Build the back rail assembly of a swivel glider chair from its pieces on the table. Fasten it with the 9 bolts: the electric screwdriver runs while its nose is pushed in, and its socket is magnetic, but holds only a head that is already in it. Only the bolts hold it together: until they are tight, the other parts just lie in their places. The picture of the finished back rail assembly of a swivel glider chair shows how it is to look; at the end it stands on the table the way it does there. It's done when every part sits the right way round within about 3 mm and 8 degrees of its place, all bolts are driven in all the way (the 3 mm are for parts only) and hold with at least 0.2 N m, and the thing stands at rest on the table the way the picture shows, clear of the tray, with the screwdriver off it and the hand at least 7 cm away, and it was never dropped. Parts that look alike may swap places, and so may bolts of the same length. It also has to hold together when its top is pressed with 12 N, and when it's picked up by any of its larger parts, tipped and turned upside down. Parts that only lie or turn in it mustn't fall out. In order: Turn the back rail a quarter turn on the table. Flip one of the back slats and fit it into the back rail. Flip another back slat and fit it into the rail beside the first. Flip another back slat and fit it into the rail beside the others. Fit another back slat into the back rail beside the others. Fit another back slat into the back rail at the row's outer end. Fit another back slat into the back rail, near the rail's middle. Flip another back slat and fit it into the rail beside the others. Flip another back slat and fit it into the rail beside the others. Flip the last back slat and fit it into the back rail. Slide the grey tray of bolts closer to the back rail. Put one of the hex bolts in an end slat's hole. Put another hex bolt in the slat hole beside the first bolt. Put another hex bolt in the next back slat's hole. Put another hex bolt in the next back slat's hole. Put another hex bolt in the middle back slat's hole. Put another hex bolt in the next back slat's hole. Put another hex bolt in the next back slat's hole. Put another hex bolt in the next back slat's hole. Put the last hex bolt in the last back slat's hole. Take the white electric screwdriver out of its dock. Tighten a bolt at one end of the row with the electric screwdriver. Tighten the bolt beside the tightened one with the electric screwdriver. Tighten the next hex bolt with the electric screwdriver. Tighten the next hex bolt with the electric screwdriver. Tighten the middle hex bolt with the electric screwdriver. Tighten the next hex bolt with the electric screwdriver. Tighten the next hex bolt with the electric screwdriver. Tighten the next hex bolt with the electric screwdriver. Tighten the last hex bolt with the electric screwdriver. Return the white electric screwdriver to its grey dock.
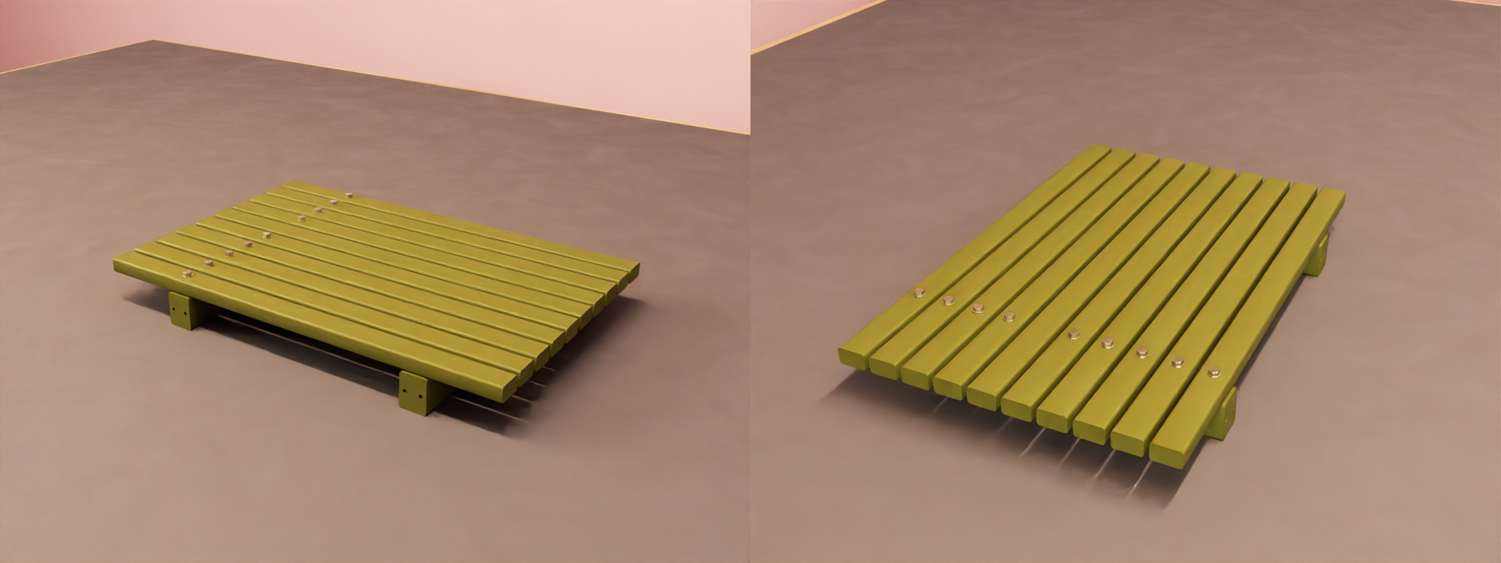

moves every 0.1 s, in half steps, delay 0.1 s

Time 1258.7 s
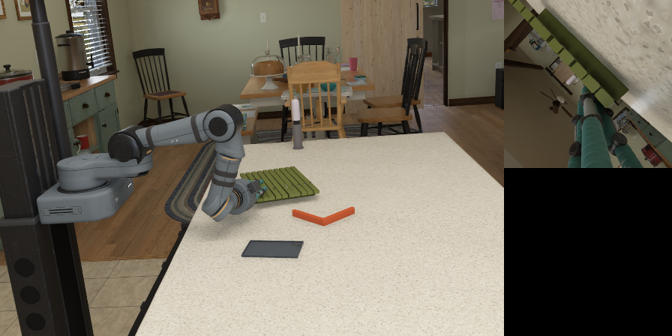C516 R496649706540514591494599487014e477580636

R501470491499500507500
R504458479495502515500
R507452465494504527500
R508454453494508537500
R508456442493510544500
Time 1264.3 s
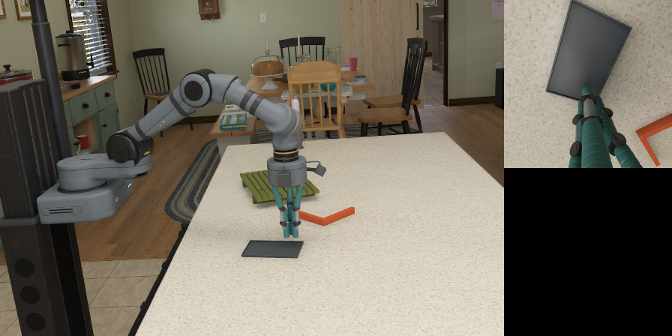C516 R517653612499600500419500559011e466559631

R518516501502482499500
R511512500499490498500
R504508500
hold
hold
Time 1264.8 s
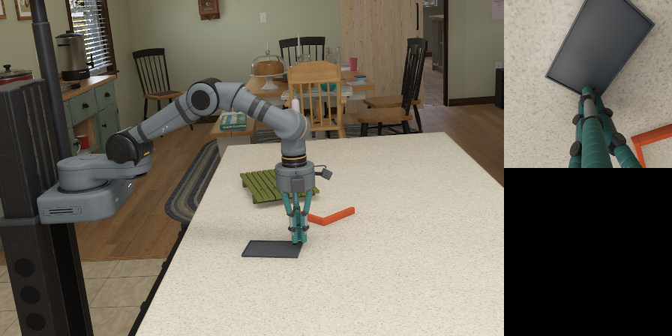C516 R520656612500600500412500548011e468562631

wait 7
R499500498
R499502498
R501504497
R499506498
R500508500
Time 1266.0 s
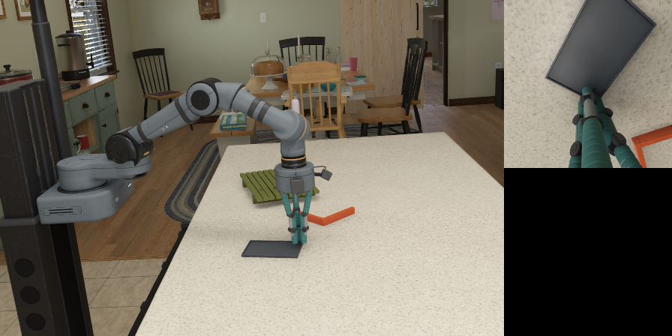C516 R520657612500600500412500548011e468562630

R500508500
R502510499
R502510499
R500500500
hold
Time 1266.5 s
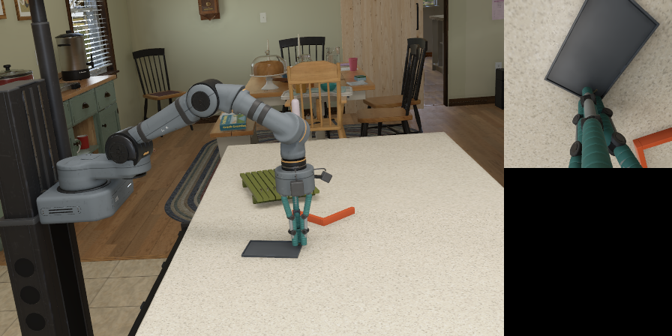C516 R520658612500600500412500548011e469563630

hold
hold
hold
hold
R501500497500500500503
hold
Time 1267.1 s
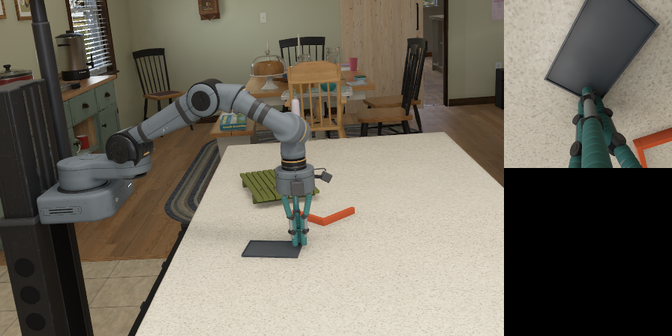C516 R520658612500600500412500548011e468563630

R500500500500500500495
hold
hold
hold
hold
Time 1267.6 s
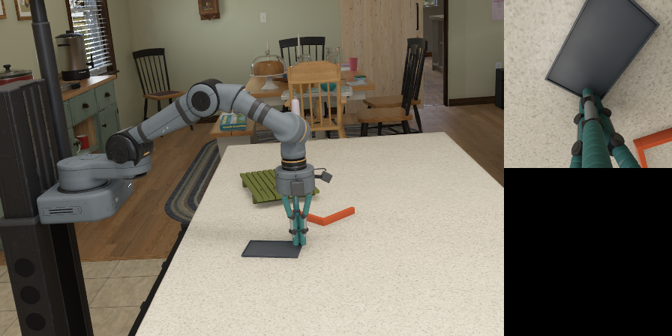C516 R520658612500600500412500548007e468563630

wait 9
R497500499
R495500498
R490500496
R485500495
R482500494
R481500495
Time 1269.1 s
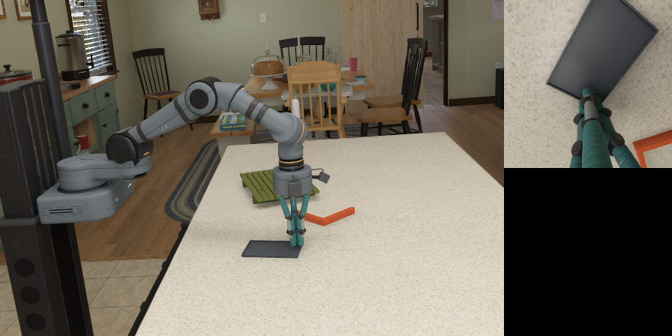C516 R518658611500600500412500548007e467560630

R481500495
R482500494
R486500497
R490500498
R495500498
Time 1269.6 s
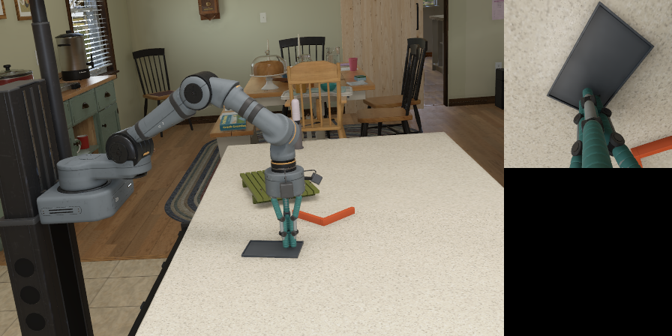C516 R513658610500600500412500548007e464557630

hold
hold
hold
hold
R500498500500500500504
R500496500
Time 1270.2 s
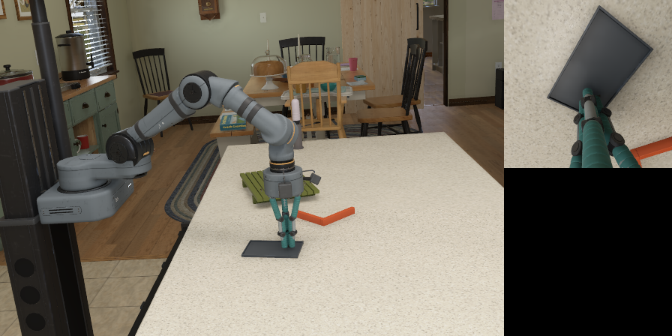C516 R513658610500600500412500548007e464557629

R498490501
R493480499
R485470495
R473466492
R466468491500500500504
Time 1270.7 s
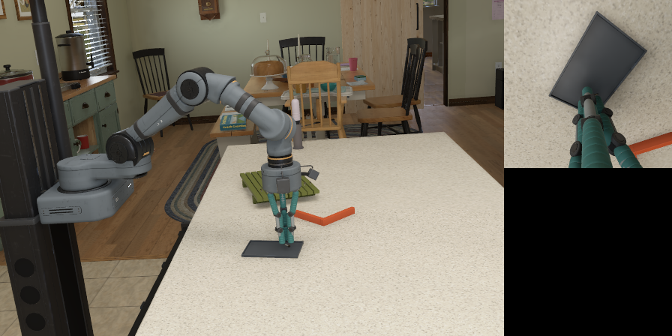C516 R511653609500600500412500548011e460552630

R473474492
R485484495
R493494499501500502497
hold
hold
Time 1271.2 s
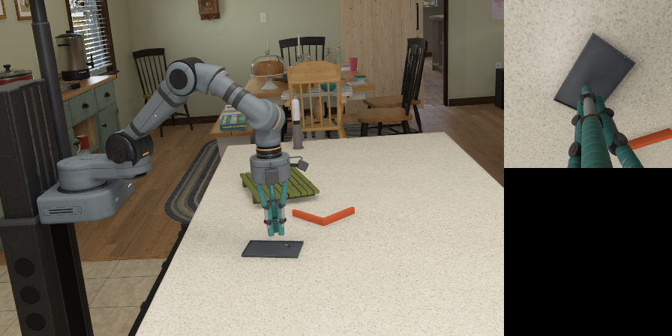C516 R505648608500600500412500548012e457548630

R500500500
hold
hold
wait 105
R501500502500504500500
R502502504500508500500
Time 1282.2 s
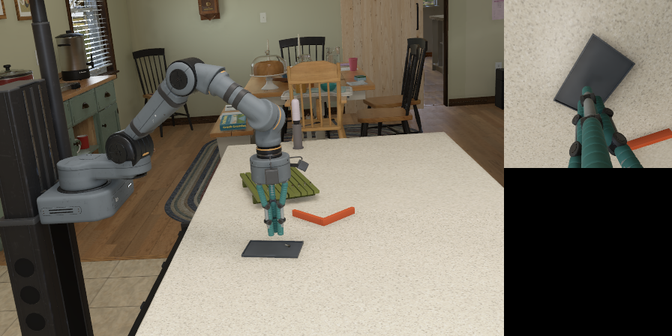C516 R505648608500600500413500549012e457548630

R502502506500516500500
R501504506500526500500
R500504511500536500500
R502506514500542500500
R502506514500540500500
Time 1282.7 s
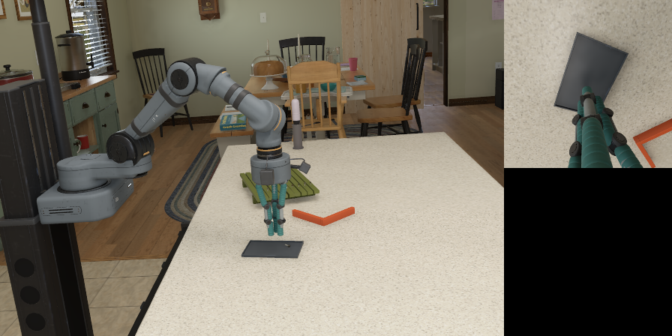C516 R506649610500600500429500571012e458548632

R501506513501536502500
R499504509501528502500
R501502506500518500500
R502500504500510500500
hold
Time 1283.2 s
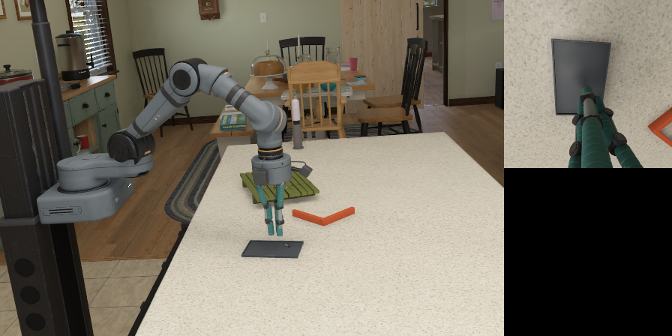C516 R506650613500600500447500585012e458549634

hold
hold
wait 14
R500502500
R506504499
R512508497
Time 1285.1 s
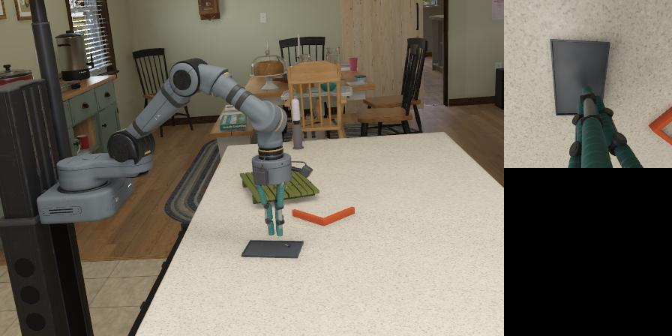C516 R507650612500600500447499585012e459549633

R522516495500502500500
R529522492
R527524493500502500500
R520522496499502498500
R510516498
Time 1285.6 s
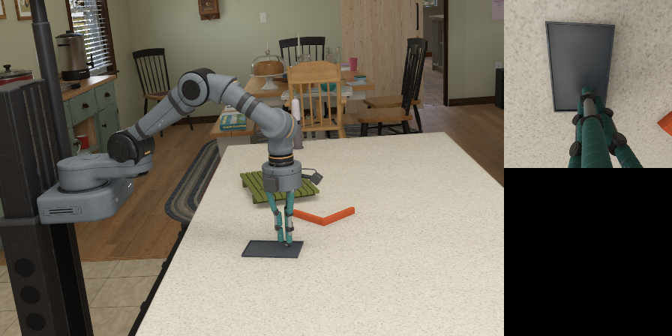C516 R513656611499600500449499586012e464556631

R504510500
hold
hold
hold
hold
hold
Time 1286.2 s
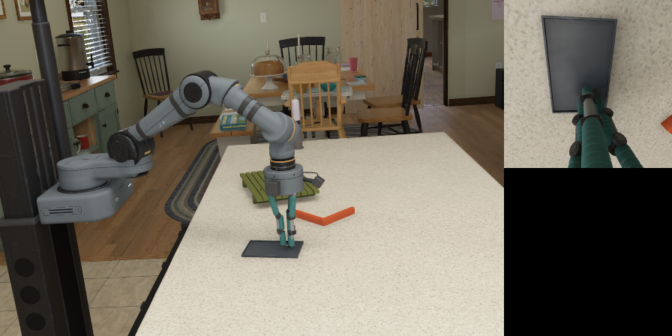C516 R513657611500600500449500586012e464557631

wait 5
R501502497
hold
R501504497
R500506500
R500508500
R497508499
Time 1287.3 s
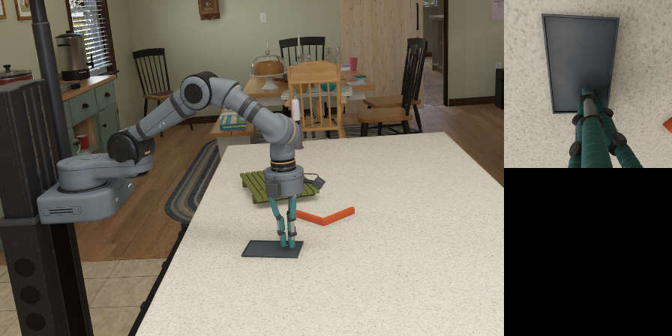C516 R513658610500600500449500586012e465558631

R499508498
R500508500
R500500500
hold
hold
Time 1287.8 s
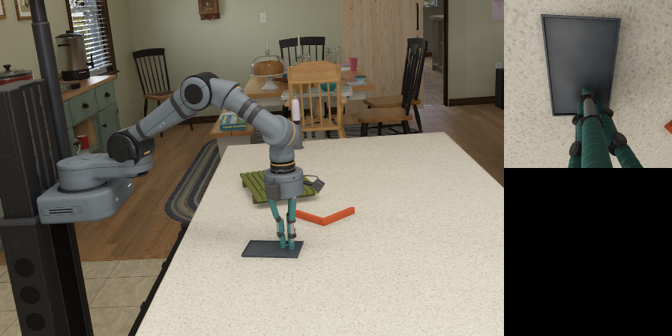C516 R513659610500600500449500586012e465558631

R500500500
hold
hold
R500500500500500500497
R500502500
hold
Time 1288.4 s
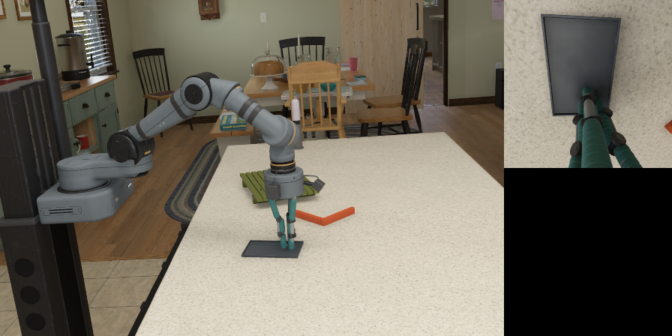C516 R513659610500600500449500586009e465558631

R500504500
R502504499500500500492
hold
R502500499
R500504500
